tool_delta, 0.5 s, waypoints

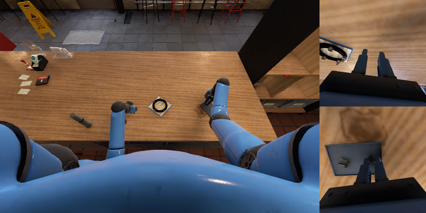R 385 812 463, -11 99 -9, -62 0 78, 15. L -195 771 390, 16 89 43, -94 0 35, 28. Base. Head 0 62. Camera 846, 0 88 47, 100 0 0

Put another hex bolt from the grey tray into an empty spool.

R497501518500500500500 L500500500 B500500500 E500500
